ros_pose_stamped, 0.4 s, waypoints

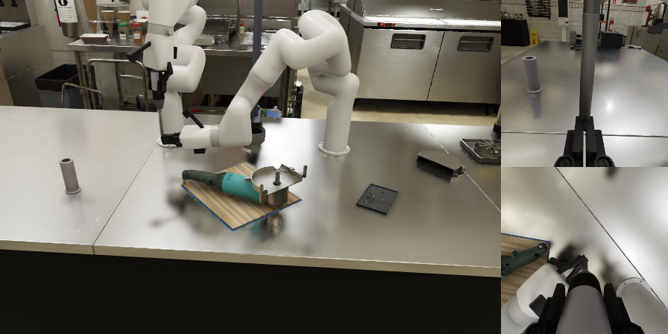R 297 -300 315, 15 -11 -98, -64 -77 -1, 37. L 297 -278 124, -1 -99 -12, -100 0 5, 2. Camera 1468 48 674, -88 -3 -48, -5 100 3
right_pose: {position: {x: 0.2975, y: -0.2997, z: 0.3155}, orientation: {x: 0.937, y: -0.338, z: 0.089, w: 0.027}}
right_gripper: {position: 0.0375}
left_pose: {position: {x: 0.2970, y: -0.2776, z: 0.1241}, orientation: {x: 0.540, y: -0.518, z: 0.455, w: 0.483}}
left_gripper: {position: 0.0019}

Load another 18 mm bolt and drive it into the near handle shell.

right_pose: {position: {x: 0.2979, y: -0.3002, z: 0.3166}, orientation: {x: 0.996, y: -0.010, z: 0.089, w: -0.003}}
right_gripper: {position: 0.0000}
left_pose: {position: {x: 0.2980, y: -0.2771, z: 0.1236}, orientation: {x: 0.541, y: -0.518, z: 0.455, w: 0.483}}
left_gripper: {position: 0.0000}
